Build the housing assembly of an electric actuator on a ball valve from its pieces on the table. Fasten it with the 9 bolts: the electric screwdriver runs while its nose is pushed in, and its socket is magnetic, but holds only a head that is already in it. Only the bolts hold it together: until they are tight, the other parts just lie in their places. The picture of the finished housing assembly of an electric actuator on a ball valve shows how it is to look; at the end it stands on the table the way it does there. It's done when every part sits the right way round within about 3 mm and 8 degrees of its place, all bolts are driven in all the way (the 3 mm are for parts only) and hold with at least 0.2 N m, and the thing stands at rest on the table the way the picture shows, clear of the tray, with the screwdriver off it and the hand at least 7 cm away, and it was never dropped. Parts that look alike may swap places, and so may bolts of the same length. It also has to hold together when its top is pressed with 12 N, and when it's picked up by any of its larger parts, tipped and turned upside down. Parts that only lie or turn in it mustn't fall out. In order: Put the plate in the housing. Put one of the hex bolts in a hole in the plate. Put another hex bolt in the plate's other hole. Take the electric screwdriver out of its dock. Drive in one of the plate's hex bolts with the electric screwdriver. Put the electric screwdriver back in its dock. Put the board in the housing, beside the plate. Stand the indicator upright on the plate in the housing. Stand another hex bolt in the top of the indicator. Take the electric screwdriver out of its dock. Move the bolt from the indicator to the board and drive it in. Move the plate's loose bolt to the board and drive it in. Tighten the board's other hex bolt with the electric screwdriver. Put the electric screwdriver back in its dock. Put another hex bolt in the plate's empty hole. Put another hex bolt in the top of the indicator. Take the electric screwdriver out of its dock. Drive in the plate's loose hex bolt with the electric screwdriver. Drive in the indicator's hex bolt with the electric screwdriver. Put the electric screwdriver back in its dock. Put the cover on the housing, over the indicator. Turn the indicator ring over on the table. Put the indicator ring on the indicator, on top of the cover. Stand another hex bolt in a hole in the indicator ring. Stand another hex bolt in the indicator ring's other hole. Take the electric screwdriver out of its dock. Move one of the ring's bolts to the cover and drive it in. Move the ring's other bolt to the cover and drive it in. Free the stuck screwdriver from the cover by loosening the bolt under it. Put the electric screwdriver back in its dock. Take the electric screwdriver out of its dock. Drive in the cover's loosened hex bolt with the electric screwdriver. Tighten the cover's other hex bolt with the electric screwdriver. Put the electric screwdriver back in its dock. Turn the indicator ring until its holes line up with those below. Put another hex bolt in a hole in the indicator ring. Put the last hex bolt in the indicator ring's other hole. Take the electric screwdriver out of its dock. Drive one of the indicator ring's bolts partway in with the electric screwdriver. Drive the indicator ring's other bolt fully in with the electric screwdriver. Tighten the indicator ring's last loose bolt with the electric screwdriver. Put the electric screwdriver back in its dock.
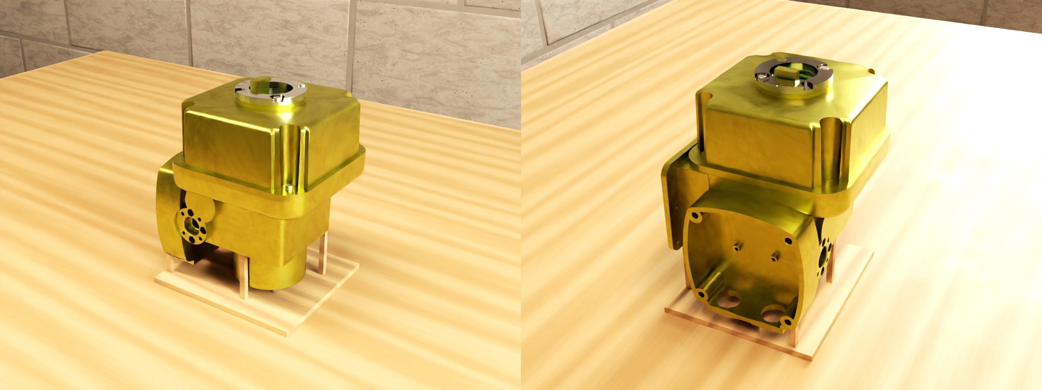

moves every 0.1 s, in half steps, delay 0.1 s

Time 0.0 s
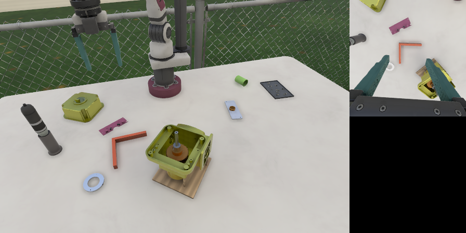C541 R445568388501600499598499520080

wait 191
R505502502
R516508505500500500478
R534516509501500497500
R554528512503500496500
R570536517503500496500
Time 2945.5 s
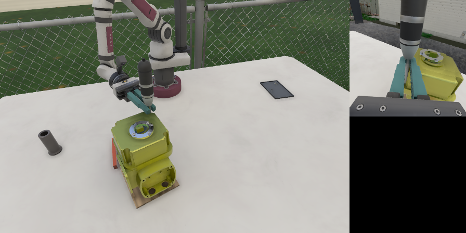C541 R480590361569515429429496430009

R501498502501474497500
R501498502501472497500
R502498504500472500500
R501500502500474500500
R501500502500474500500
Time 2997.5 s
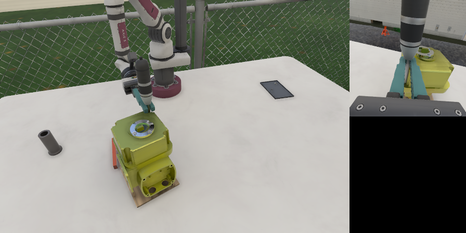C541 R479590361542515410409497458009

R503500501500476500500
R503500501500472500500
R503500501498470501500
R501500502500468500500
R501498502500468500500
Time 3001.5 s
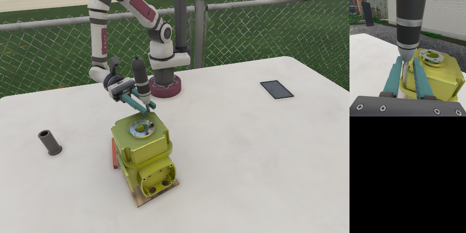C541 R479589361568515428427500432023

R498500496501532497500
R498500496501534497500
R496500497502534499500
R497500499502528499500
R497500499500516500500
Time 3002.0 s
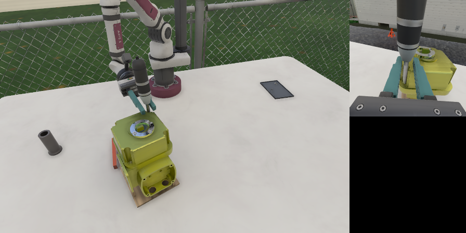C541 R478589361543515411410503457023

hold
R500500500
R500500500500498500477
hold
R500500500500500500500
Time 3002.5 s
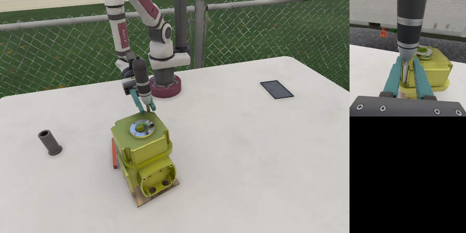C541 R478589361540515409408502460023

hold
hold
hold
hold
hold
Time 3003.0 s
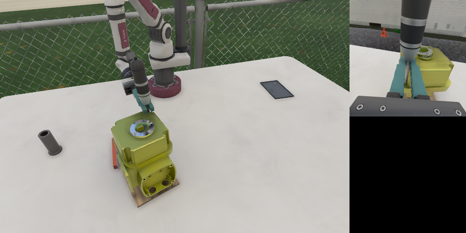C541 R478589361540515410408503460009

R497500499500496500500
R500498500500482500500
R500498500499472503500
R500498500498468501500
R499498503498468501500
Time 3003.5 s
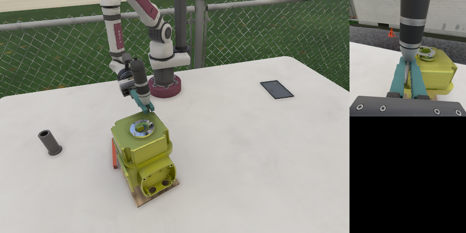C541 R479589361553515417415503447009

R499500503498468501500
R498500501498468501500
R498500501499468503500
R498500501499468503500
R498500501498468501500
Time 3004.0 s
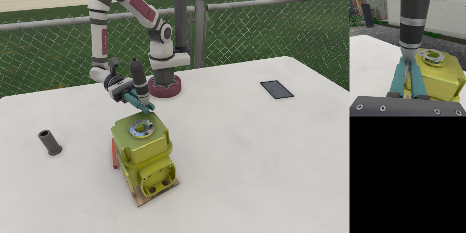C541 R480589361576515437436503423010

R498500501500468500500
R498500501500468500500
R498500501498468501500
R498500501498468501500
R498500501498468501500
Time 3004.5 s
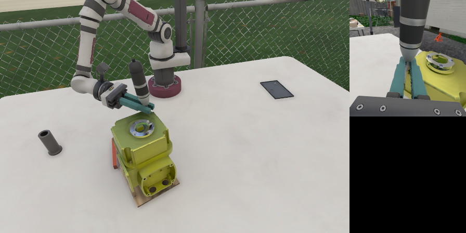C541 R481589362592515464463503407010

R498500501498468501500
R498500501498474501500
R497500499498486501500
hold
hold
